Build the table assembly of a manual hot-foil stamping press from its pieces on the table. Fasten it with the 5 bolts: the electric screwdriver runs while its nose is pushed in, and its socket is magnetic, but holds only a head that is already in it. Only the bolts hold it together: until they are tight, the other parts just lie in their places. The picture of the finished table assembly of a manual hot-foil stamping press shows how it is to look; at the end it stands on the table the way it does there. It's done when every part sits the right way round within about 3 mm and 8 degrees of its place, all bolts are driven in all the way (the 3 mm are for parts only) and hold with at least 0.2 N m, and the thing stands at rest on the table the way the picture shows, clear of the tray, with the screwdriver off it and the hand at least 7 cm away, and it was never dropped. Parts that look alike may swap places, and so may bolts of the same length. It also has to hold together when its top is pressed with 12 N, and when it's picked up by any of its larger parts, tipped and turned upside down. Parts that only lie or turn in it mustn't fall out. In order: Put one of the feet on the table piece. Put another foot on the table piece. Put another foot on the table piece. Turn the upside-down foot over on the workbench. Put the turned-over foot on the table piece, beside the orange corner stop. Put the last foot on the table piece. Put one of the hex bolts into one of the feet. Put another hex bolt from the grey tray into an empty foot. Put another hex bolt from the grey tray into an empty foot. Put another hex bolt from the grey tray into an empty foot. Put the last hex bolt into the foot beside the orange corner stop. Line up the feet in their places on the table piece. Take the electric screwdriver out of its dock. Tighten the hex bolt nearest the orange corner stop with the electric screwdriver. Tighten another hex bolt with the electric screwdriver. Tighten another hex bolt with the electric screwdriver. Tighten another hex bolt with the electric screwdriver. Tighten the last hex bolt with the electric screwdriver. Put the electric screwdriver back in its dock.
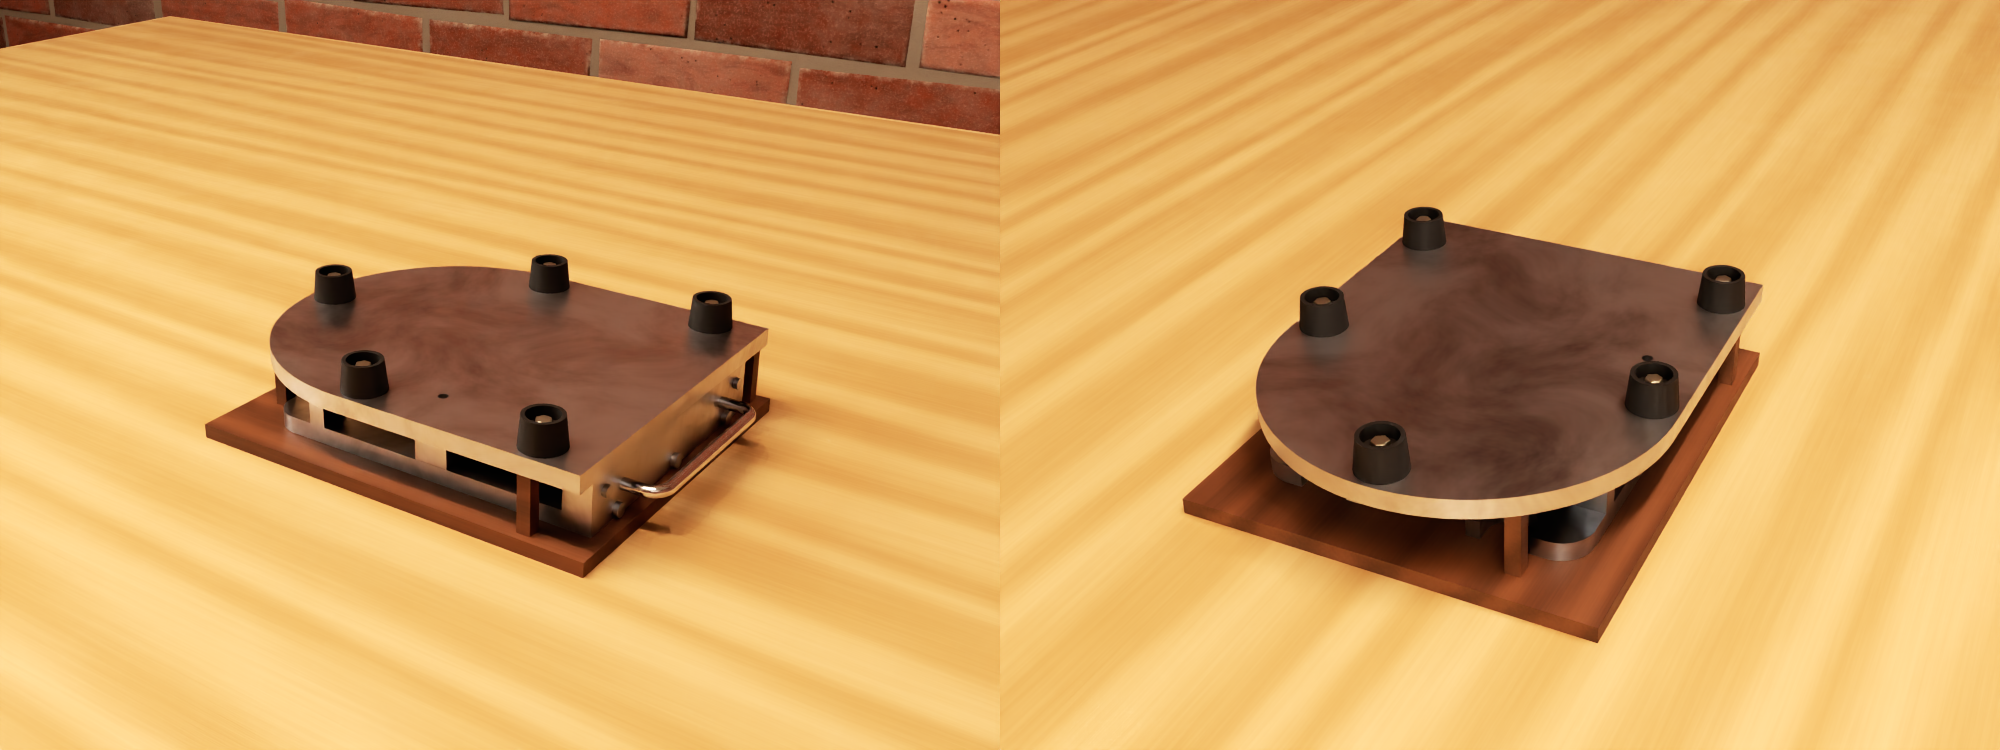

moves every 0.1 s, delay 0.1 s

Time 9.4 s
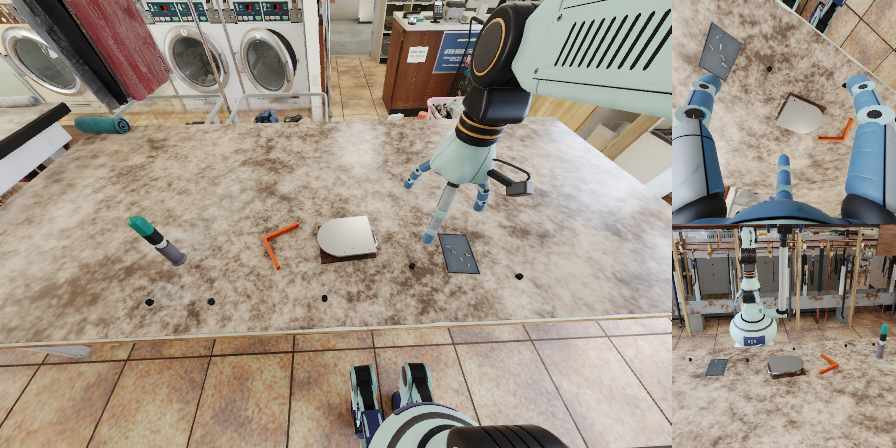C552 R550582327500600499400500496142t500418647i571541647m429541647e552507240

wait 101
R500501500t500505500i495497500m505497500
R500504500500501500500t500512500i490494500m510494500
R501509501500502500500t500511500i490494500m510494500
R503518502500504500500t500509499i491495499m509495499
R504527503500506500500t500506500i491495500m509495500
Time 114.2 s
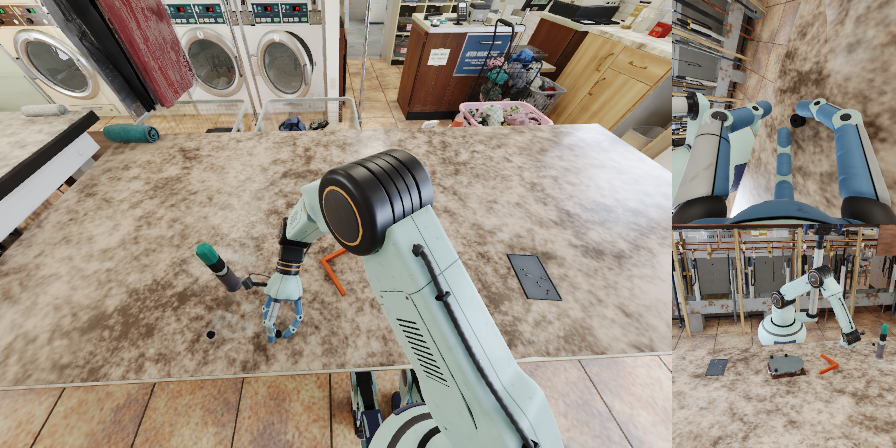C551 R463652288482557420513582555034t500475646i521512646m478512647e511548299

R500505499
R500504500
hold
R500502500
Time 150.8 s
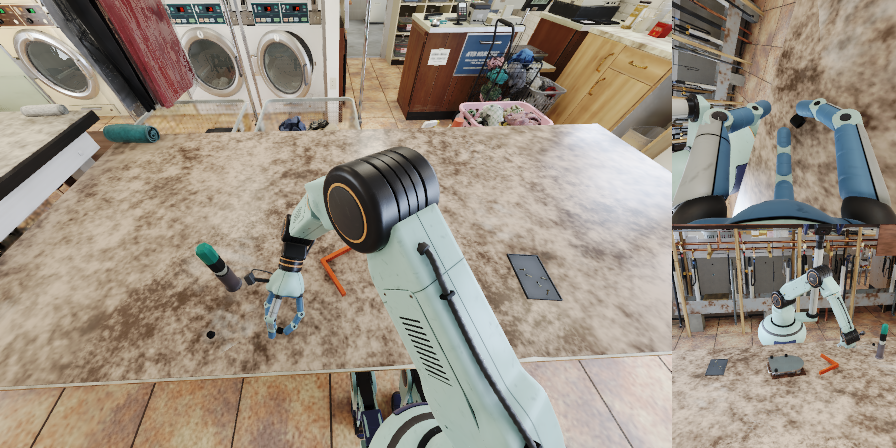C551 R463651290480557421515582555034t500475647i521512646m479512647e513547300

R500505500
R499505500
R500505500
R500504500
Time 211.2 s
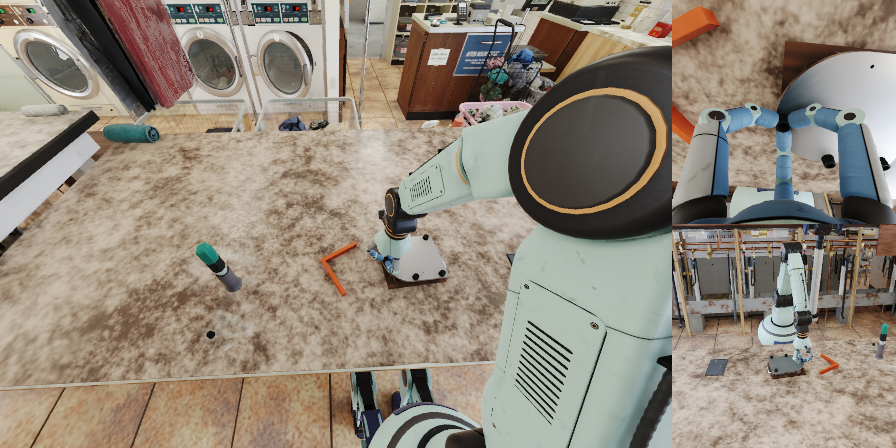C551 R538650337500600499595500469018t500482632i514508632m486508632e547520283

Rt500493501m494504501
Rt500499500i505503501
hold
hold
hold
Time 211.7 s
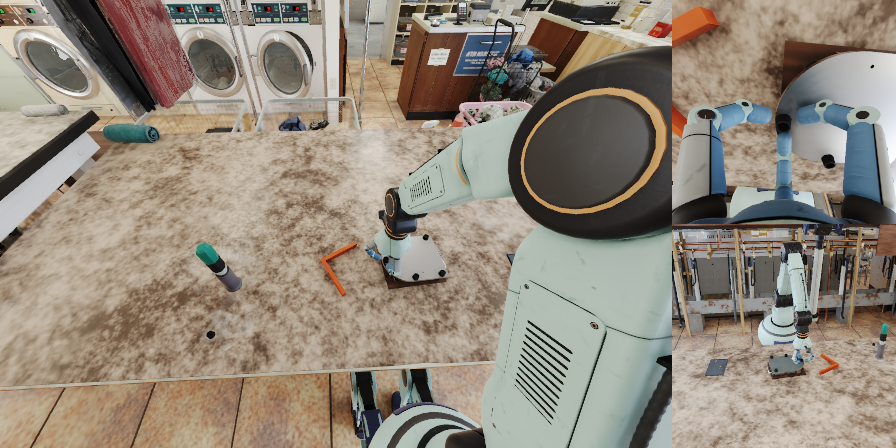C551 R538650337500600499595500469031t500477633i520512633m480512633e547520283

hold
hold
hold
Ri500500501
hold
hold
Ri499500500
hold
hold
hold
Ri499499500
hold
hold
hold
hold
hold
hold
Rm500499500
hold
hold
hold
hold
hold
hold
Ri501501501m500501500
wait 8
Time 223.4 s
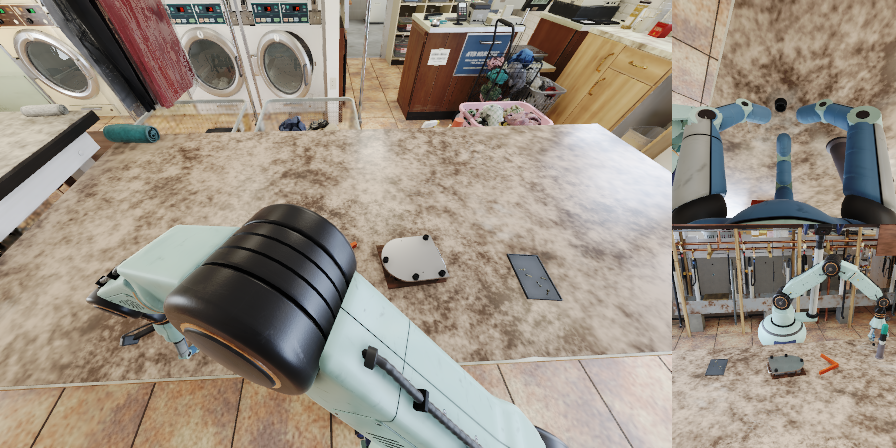C551 R419651289501600499497501600032t500476633i521511633m479512633e489541270

R502517497
R501513498
R501508499
R501505500
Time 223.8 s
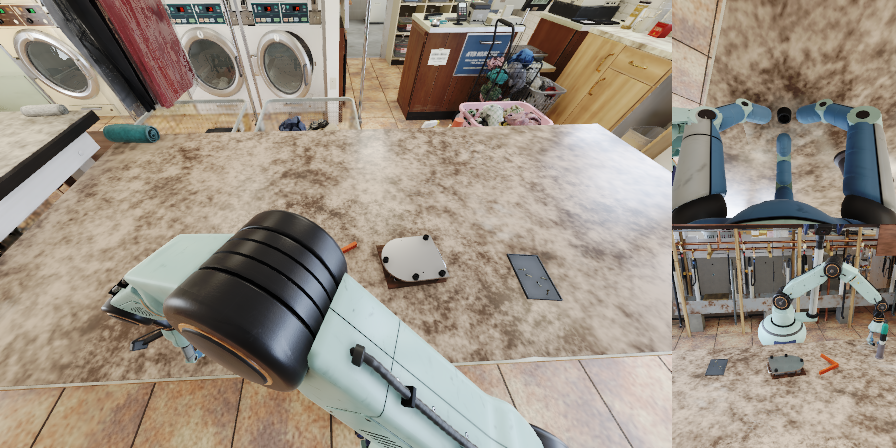C551 R419656288501600499497501600032t500476633i521511633m479512633e487543270

R500503500
R500501500
hold
hold
hold
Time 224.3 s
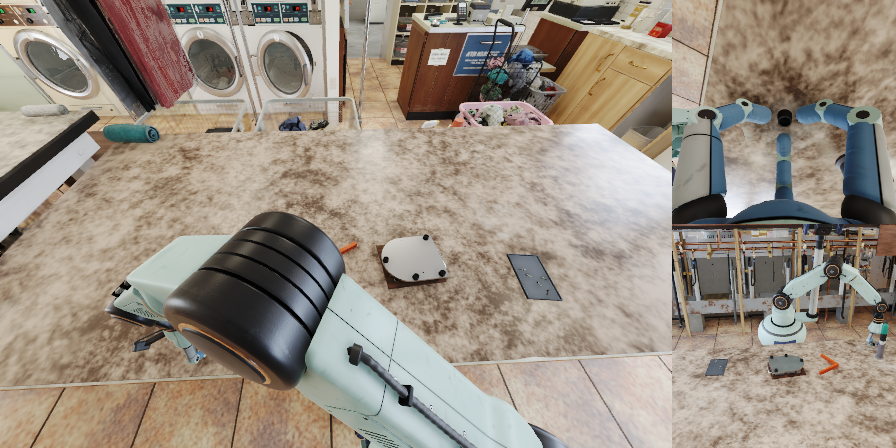C551 R419657288501600499497501600032t500476633i521511633m479512633e487543270

hold
R500502500
R500504500
R500505500
R500505500
R500504500
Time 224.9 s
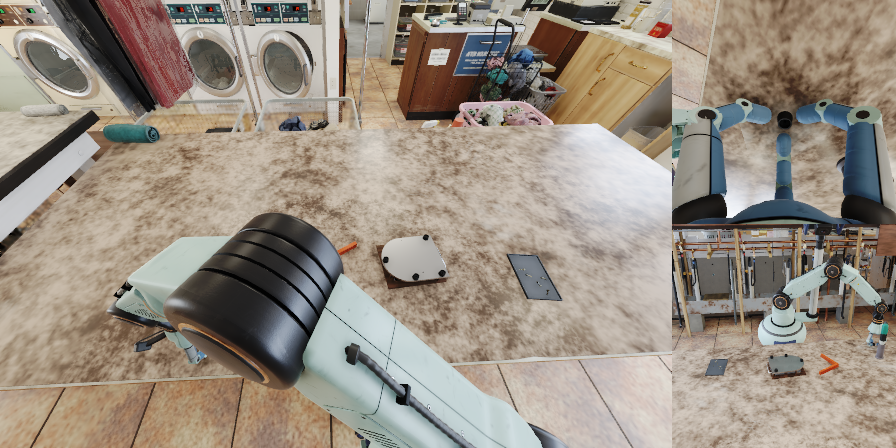C551 R419659288501600499497501600032t500476633i521511633m479512633e486544270

hold
R500501500
R500500500i500501500
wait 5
Rt500505500i496498500m504498500
hold
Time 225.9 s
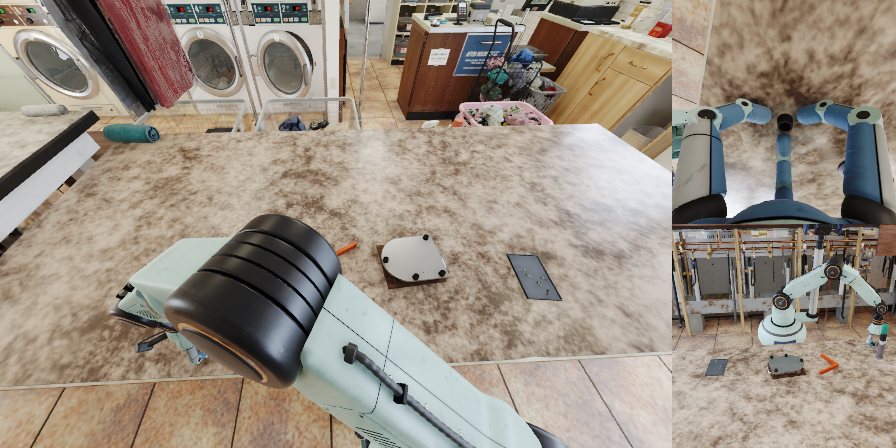C551 R419659288501600499497501600031t500477633i520512632m480512633e486544270

Rt500505500i496497500m504498500
Rt500504500i496497500m504497500
Rt500503500i496497500m504497500
Rt500504500i496498500m504497500
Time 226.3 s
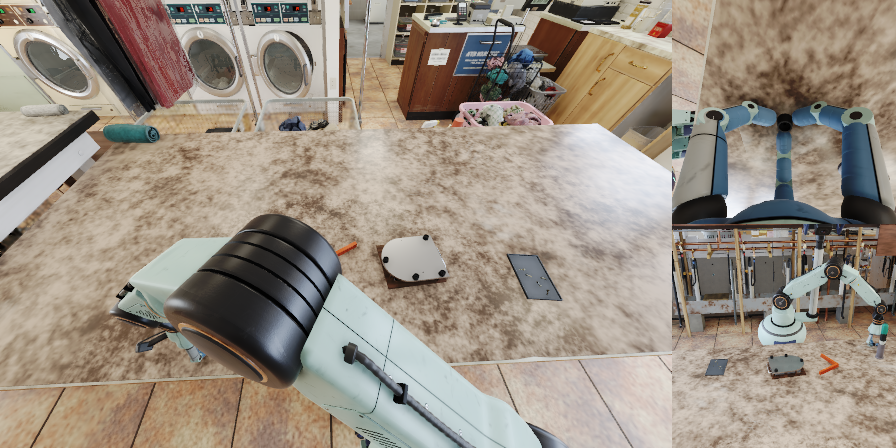C551 R419659288501600499497501600019t500483633i515508633m485508633e486544270

Rt500504500i496498500m505498500
Rt500504500i496498500m505498500
Rt500500499i498499499m502499499
Rt500502498i496498497m504498497
Rt500502497
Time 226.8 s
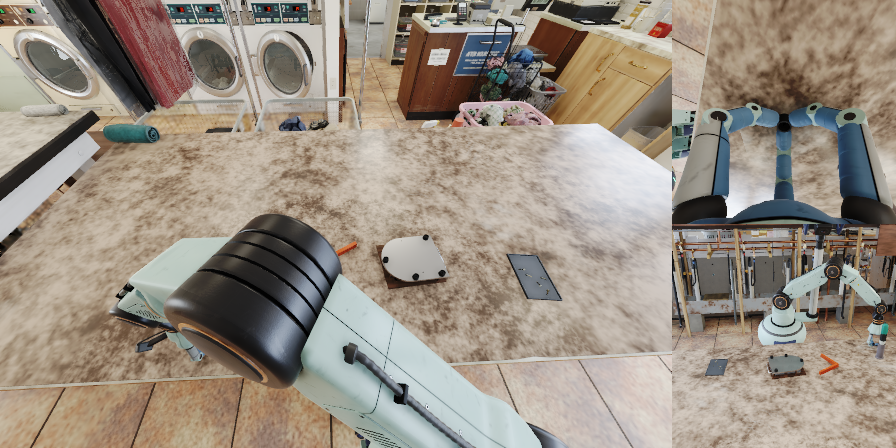C551 R419659288501600499497501600013t500485633i513507633m488507633e486544270

Rm503498497
hold
Rt500502499i497498498
hold
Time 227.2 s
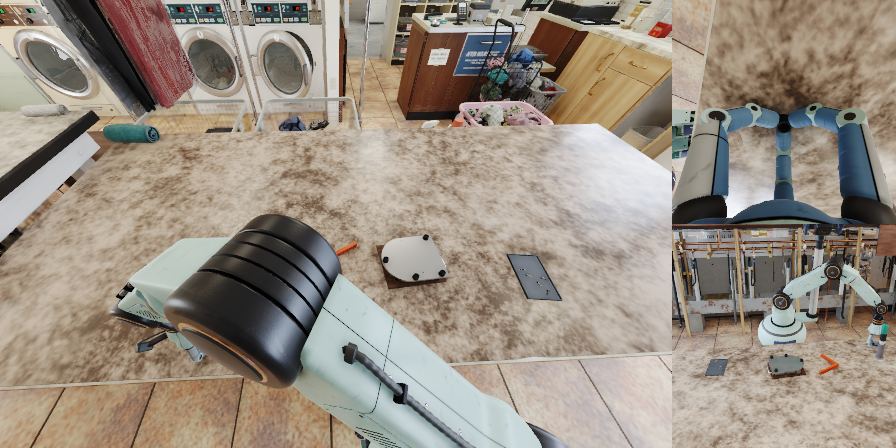C551 R419659288501600499497501600013t500485632i512507632m488506632e486544270

hold
R500499500
R501495501
R502488502
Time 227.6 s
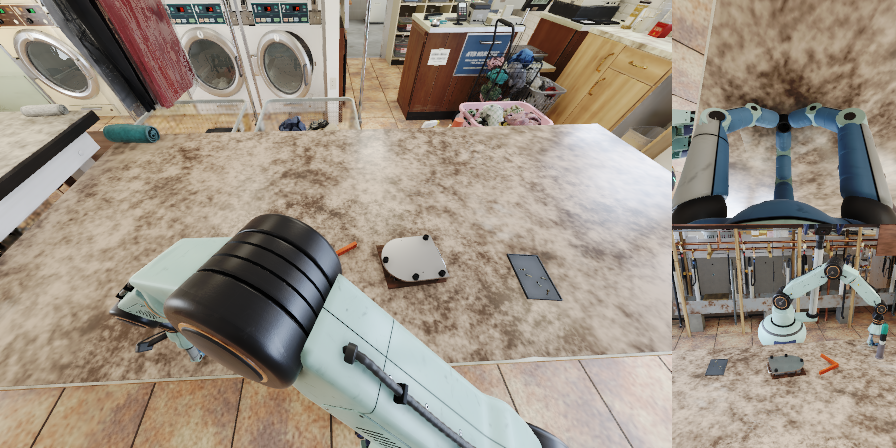C551 R420658288501600499497501600013t500485632i513507632m488506632e487544270

R506480503
R511473505
R517470508
R523472511500501500500
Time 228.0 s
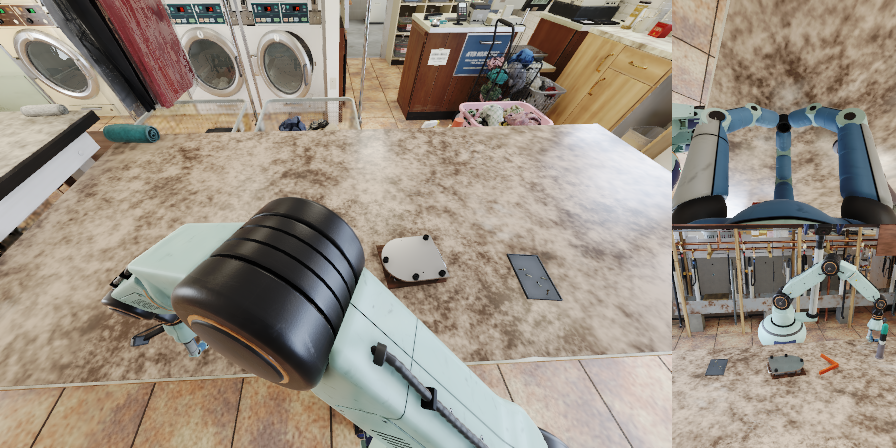C551 R424648290500600499497501600013t500485632i513507632m488506632e493537270

R530481515
R535490518500502499500
R540497521500503499500
R541500522
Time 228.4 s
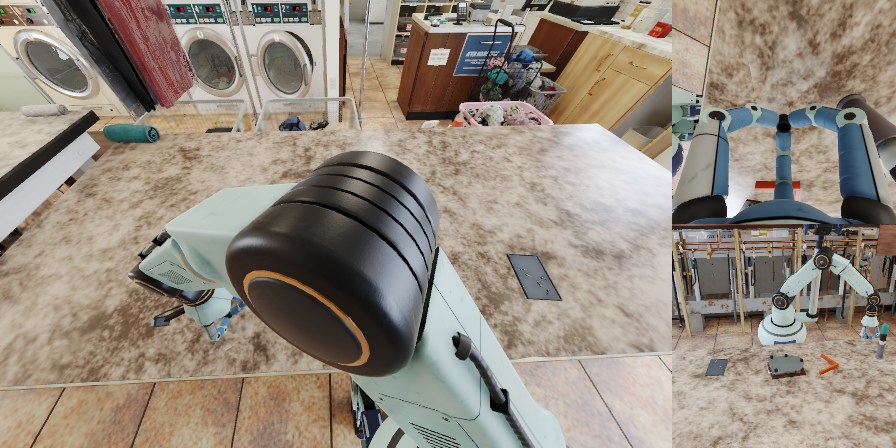C551 R439642298500600499500501600013t500485632i513507632m488506632e504529272

R542500522500502499500
R542499522500503499500
R543500522500503500500
R543501522500503500500
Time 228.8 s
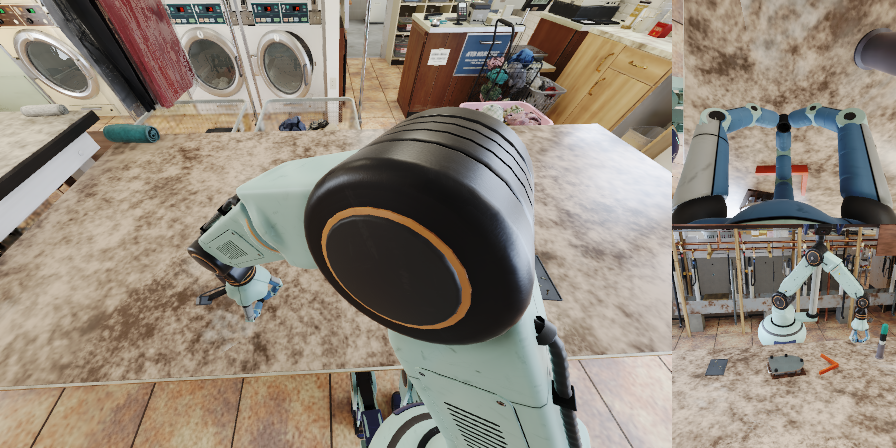C551 R457642307500600499504501600013t500485632i513507632m488506632e515524275

R544501520
R544501519500502499500
R544500520500503499500
R543499521500503499500t500501499
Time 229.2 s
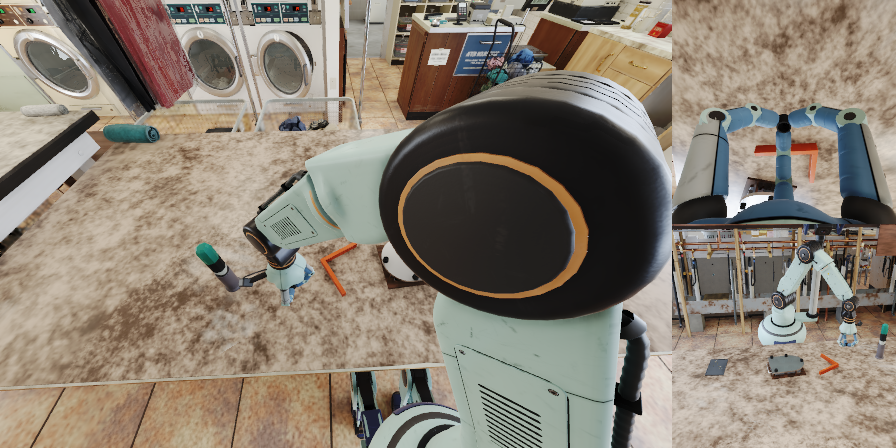C551 R476643316500600499507501600013t500485632i513507632m488506632e525520276

R543499522500502499500
R543499522501502499500
R543499522501503499500t500502499
R543499522500503500500m502499499
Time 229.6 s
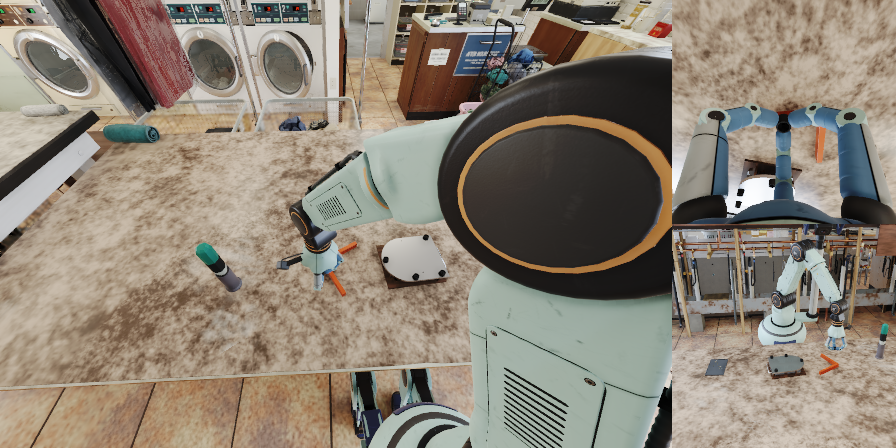C551 R495642325500600499511501599013t500485632i513507632m488506632e534519277

R542500522500502500500
R542501523500502499500
R544500522500503499500i497498497
R544499522500503499500
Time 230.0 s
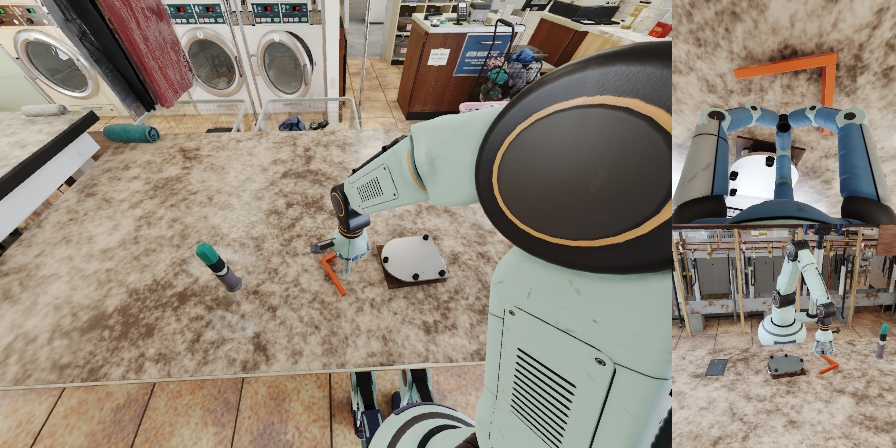C551 R514642335499600498515502599013t500485632i512507632m488506632e540519279

R544499522501502499500
R545500522501502499500i497498498m503498498
R544500523500503499500
R541501522500503499500
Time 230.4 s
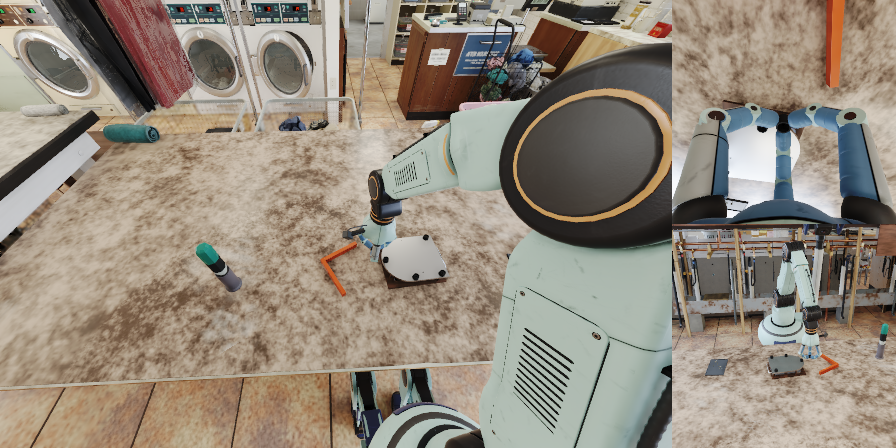C551 R533642344500600498518502598013t500485632i512507631m488506632e546520283

R540502521
R536501518501502499500
R529501515
R521500512500501500500
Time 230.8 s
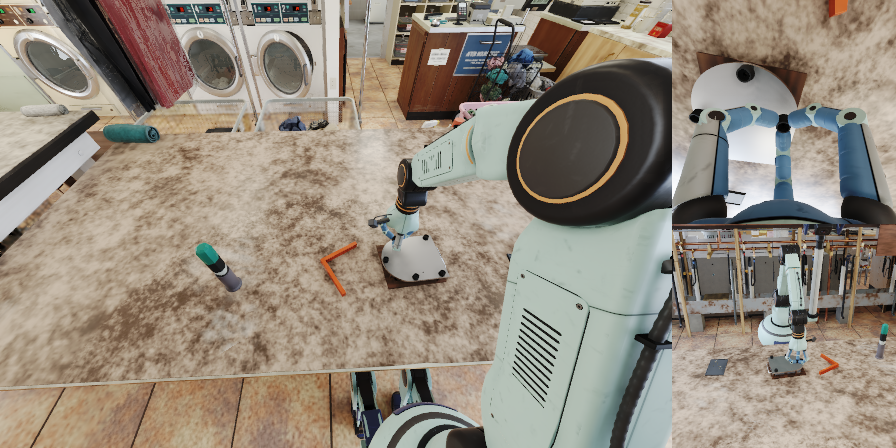C551 R548643352500600499521501598013t500485632i512506631m488506632e551523287

R515500508500501500500
R511500504
R506500503
R503500502
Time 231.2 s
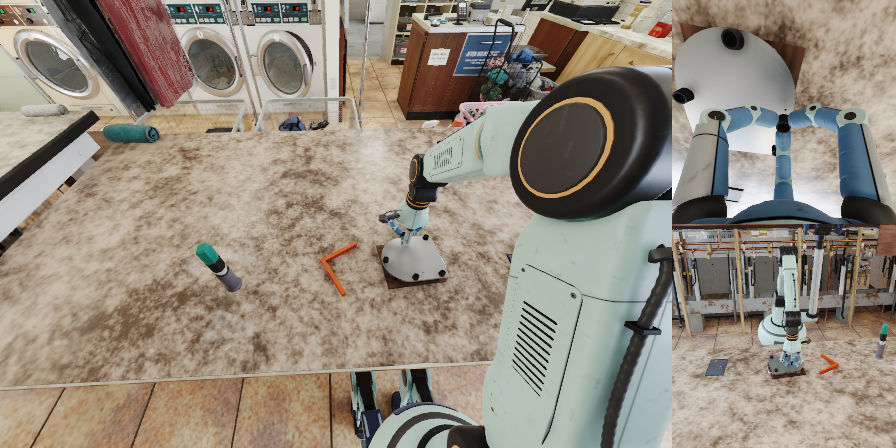C551 R553643355500600499522501597013t500485632i512506631m488506632e552524289

hold
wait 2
Ri498498499
hold
hold
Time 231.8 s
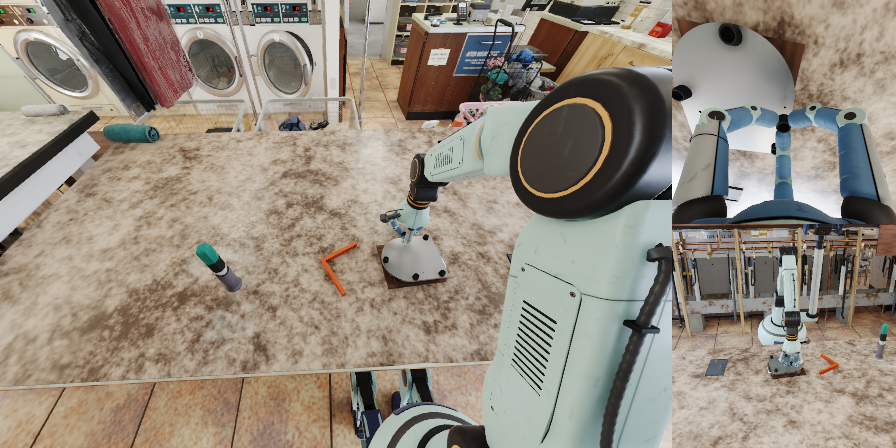C551 R554643355500600499522501597013t500485632i513506632m488506632e553524289

hold
hold
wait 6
R500504500
R500509501
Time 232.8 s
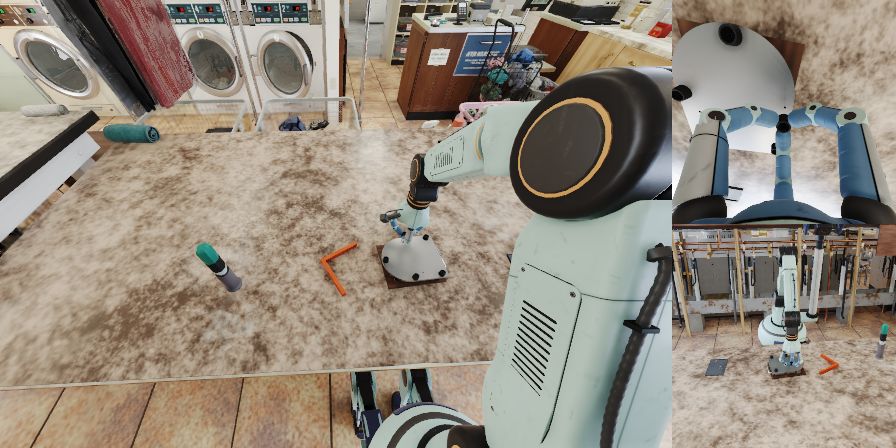C551 R554643355500600499522501597013t500485632i513506632m488506632e553524289

R500511501
R500510501
R499507501
R499504501i497499498
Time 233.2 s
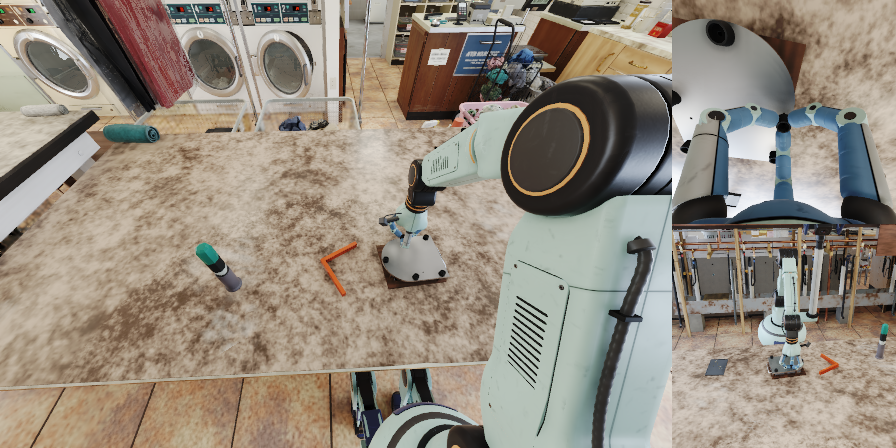C551 R553647355500600499522501597013t500485632i513506632m488506632e553526292

R500502500
hold
hold
hold
hold
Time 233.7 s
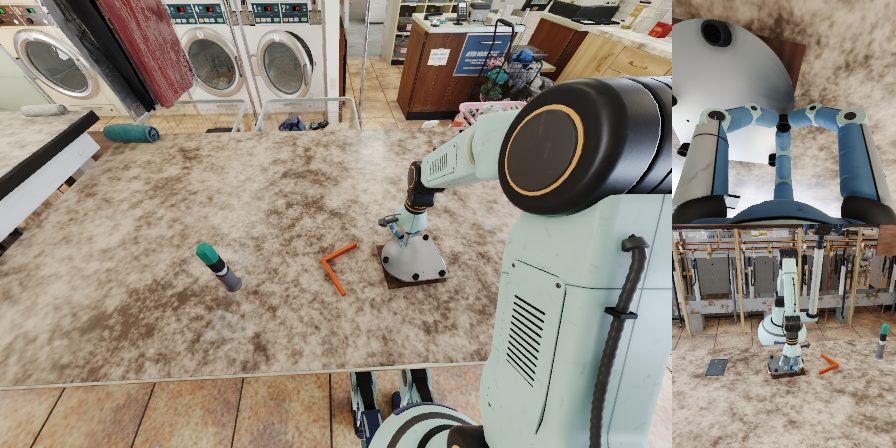C551 R553648356500600499522501597013t500485632i513507632m488506632e553526292

R500501500
R500503500
R500504500
R500503501
R500502500
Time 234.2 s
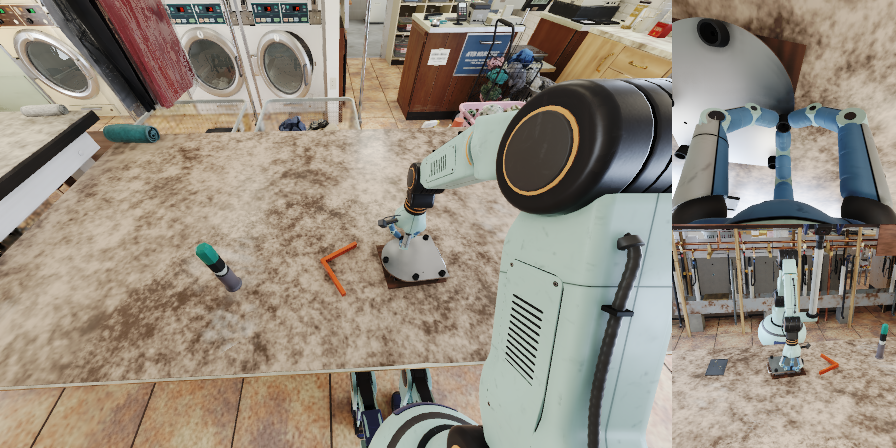C551 R553649356500600499522501597013t500485632i513507632m488506632e553527293

R500502500
R500502500i498498499
R500502500
hold
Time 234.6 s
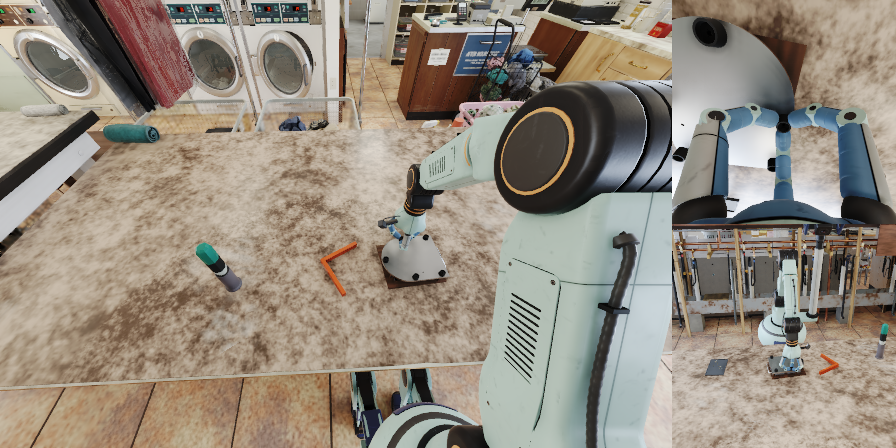C551 R553650356500600499522501597012t500485632i513506632m488506632e553527293

R500500500t500502499i497499499
Rm503499499
hold
hold
Ri496499498
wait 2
Ri497499499
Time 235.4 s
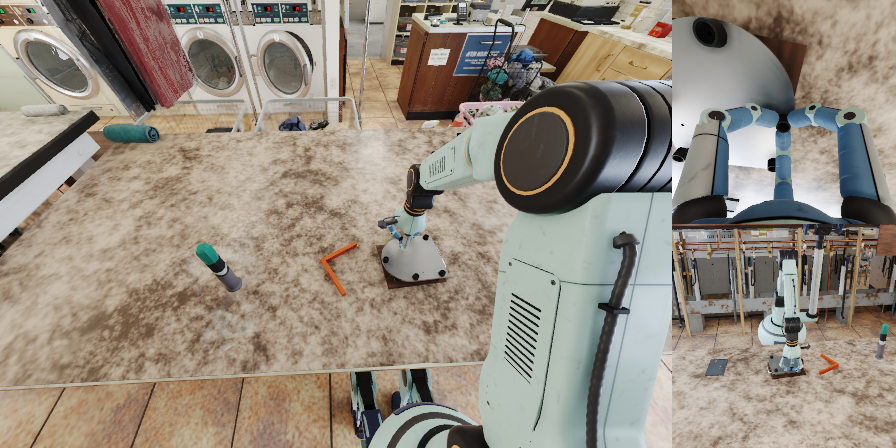C551 R553650356500600499522501597012t500485632i513506632m488506632e553527293

Rt500501500i499500500m501500500
Rt500499500i501500500m499500500
Rt500497500i503502500m497502500
Rt500494500i505503500m495503500
Rt500493500i506504500m493505500
Rt500494500i505504500
Rm496503501
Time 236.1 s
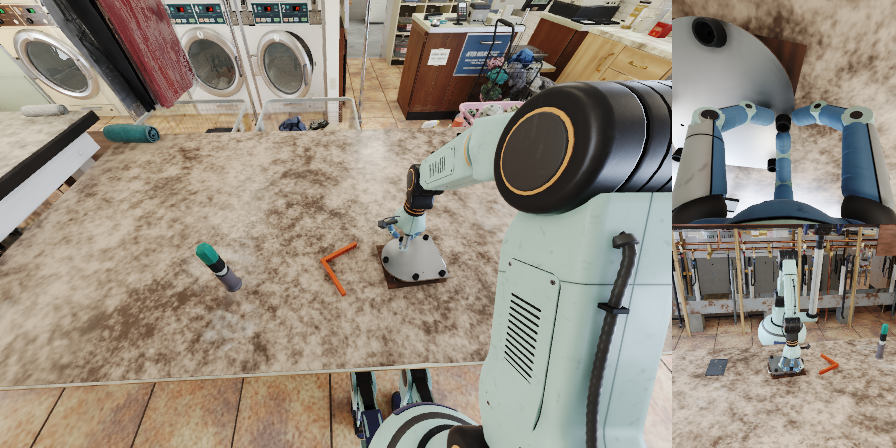C551 R553650356500600499522501597026t500478632i518510632m482510632e553527293

hold
Rt500500501i501501501
Rm499501501
Rt500501500
Rm499501501
hold
Rm499502501
hold
Rm498502501
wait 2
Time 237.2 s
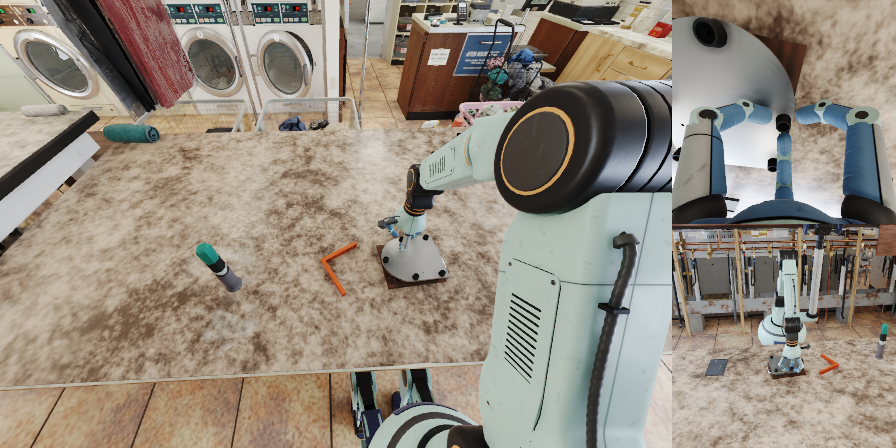C551 R553650356500600499522501597030t500477632i520512633m480512632e553527293

hold
hold
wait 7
Rm498500501
hold
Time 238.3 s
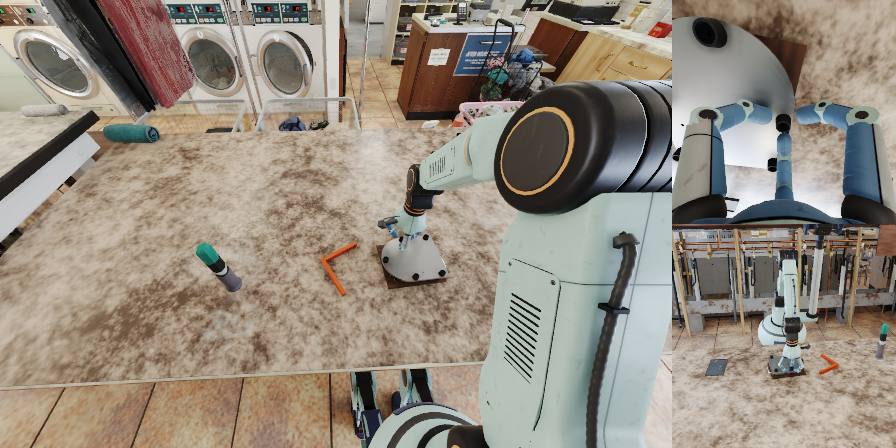C551 R553650356500600499522501597030t500477632i520512633m480512632e553527293

hold
hold
hold
Rm499500502
hold
hold
hold
hold
Rm498501501
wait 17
Rm498500501
hold
hold
hold
hold
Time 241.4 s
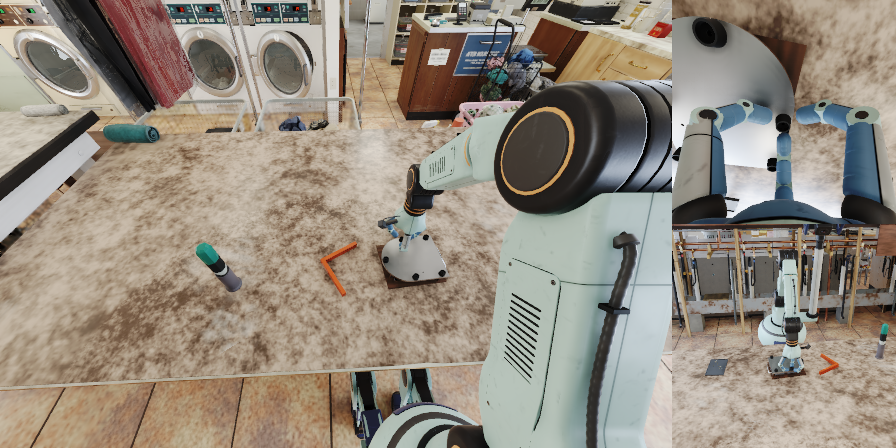C551 R553650356500600499522501597030t500477632i520512633m480512633e553527293

hold
R500498500
R500493500
R501486499m500501500
R502480498m501500499
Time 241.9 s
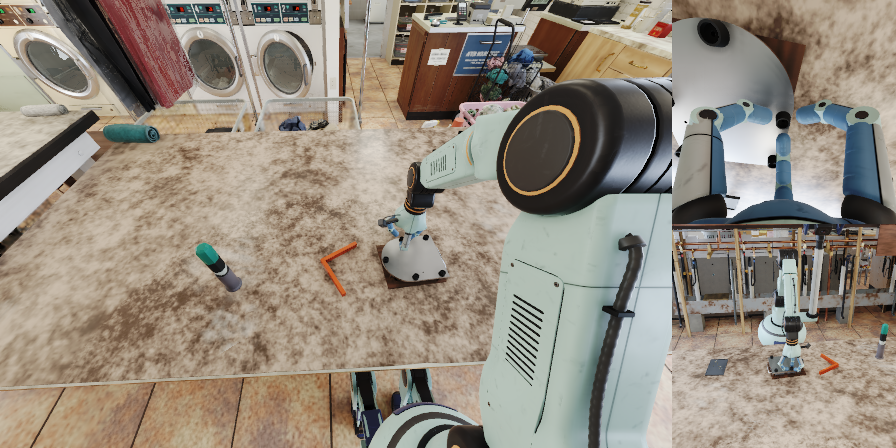C551 R554647355500600499522501597031t500477632i520512633m479512633e553526291

R506472497
R511465497t500502500i498499499m503499499
R517464495500502500500t500505500i495497500m505498500
R523467492500504500500m504498500
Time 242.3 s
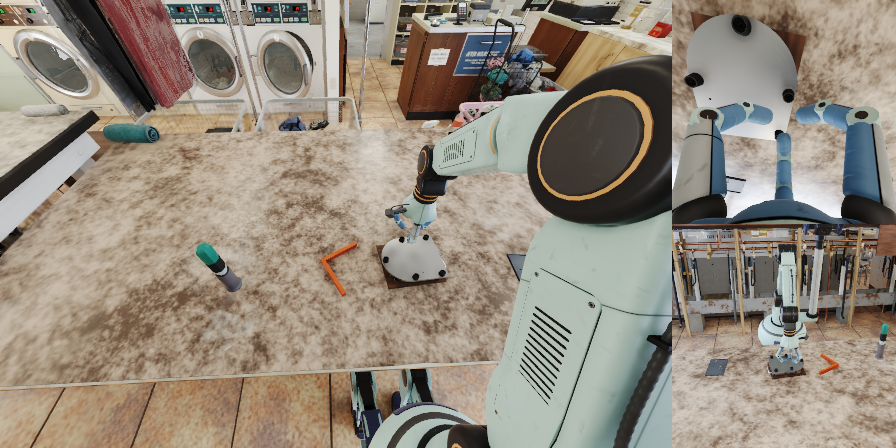C551 R558633354500600499523501597027t500479632i519511633m481511632e554520283

R531475490499507500500t500504500i496498500m504497500
R538485489499509500500t500499500i499500499m501499499
R542494488500511499500t500501499i496498498m504498498
R543499486500512499500t500502499i496497498m504498498
